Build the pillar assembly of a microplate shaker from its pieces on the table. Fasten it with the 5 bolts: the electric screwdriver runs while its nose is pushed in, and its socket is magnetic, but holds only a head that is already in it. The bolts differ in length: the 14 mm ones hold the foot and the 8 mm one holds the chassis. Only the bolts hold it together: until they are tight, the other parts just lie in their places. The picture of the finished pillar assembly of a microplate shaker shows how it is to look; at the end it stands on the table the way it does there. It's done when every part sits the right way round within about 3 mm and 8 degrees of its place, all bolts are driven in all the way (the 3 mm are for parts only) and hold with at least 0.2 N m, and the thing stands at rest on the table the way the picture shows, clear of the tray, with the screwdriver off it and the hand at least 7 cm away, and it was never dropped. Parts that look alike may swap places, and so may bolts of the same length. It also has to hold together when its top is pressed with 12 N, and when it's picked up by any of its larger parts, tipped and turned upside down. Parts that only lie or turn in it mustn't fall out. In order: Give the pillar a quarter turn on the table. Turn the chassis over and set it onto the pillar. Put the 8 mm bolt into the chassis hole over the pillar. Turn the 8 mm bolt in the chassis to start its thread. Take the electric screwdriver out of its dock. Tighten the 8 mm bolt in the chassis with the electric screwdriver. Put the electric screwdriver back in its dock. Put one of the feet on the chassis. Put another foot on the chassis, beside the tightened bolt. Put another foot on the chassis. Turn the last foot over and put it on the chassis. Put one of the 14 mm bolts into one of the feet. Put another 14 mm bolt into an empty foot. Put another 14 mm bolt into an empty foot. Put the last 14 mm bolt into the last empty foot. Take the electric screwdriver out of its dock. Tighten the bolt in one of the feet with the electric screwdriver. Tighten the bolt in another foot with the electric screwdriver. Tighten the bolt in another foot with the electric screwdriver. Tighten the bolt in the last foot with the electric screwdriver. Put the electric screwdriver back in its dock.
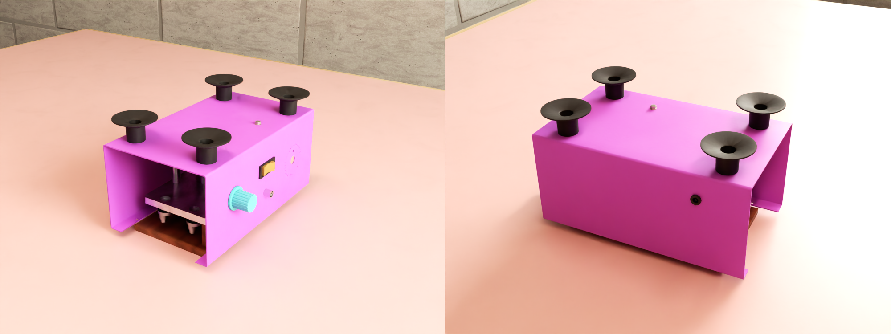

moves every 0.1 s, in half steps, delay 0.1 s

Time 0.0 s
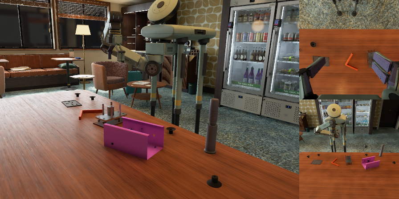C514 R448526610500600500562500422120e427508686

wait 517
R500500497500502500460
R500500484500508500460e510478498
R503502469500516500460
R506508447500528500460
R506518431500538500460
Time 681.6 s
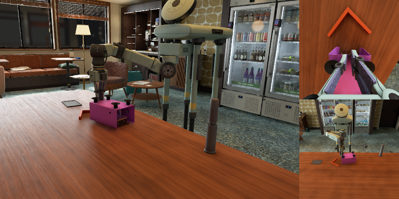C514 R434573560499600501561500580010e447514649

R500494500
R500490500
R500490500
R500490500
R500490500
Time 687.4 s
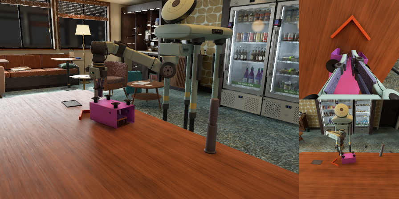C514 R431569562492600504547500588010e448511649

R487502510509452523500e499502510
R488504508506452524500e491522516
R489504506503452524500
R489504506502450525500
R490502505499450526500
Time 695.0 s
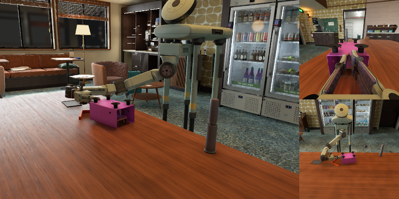C514 R429579564577504436436500423010e450579662

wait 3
R500500500500500500497
hold
hold
R500500500500500500503
hold
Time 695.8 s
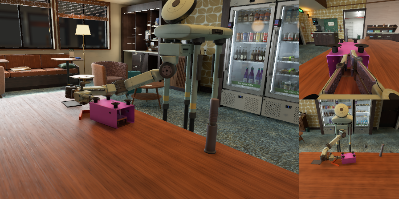C514 R429579564577504436436500423006e450580662

hold
hold
hold
hold
hold
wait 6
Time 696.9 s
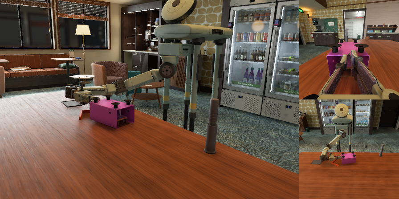C514 R429579564577504436436500423008e450580662

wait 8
R502500501
hold
R503500500
hold
hold
hold
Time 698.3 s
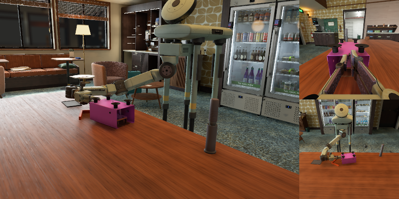C514 R429579564577504436436500423008e450580663

hold
hold
R500500500500500500495
hold
hold
hold
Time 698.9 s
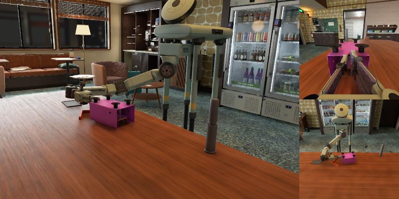C514 R429579564577504436436500423006e450580662

hold
hold
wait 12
R500496500
R501492498
R501478498502498501500
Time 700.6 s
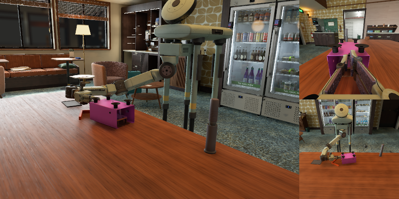C514 R429578564577504436436500423005e450580663

R503460497
R508438491505496507500
R513424485508494512500
R519412474513490519500
R523416470518486526500
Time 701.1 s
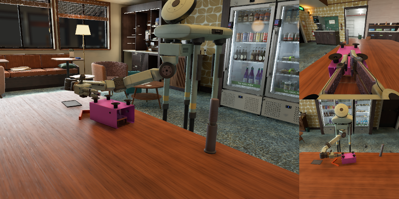C514 R430567562578510439438500421005e447572662

R527424465521482534500
R531436464524480539500e483380443
R535446459526478543500
R534458458523478546500
R534472458522478548500
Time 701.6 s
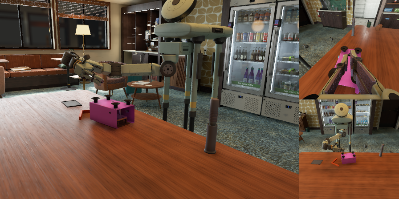C514 R437548553578545457452500412005e442545649

R534474458522478548500
R535480459519478548500
R532486459515478550500
R531494458514478551500
R534498458512478550500
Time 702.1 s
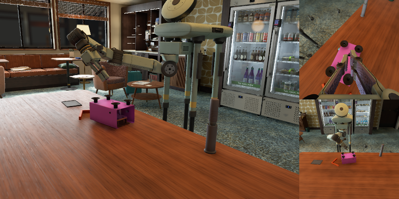C514 R446542543557580482471500404005e446523631

R534508458509478550500e540450447
R532518456508478552500
R531534458505478549500
R531546458503480542500
R524562466501486535500
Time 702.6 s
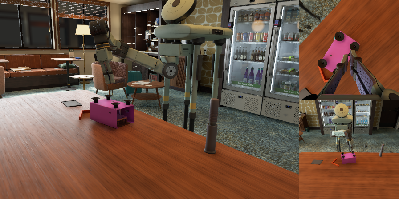C514 R455545531517599498491500400005e455511618

R521568473501490527500
R513562482500492516500
R506546490499496507500
R502526494
R501508498
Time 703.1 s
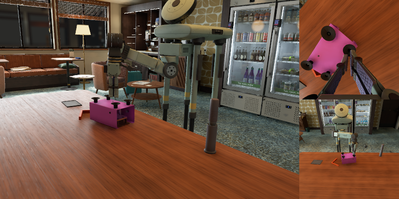C514 R459561525496600500500500400005e457513614

hold
hold
hold
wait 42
R500502500
R502504501502500501500
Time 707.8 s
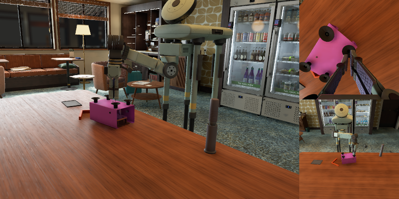C514 R459562525496600500500500400005e456513614

R502506501
R503510500502500501500
R500514500502500501500
R500516500
R500516500
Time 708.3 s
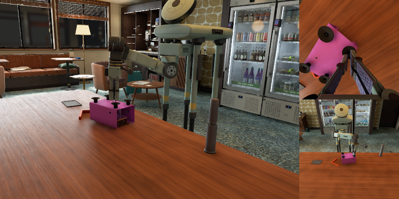C514 R459564525495600501500501400005e456514614

R500514500
R500510500
hold
R500502500
hold
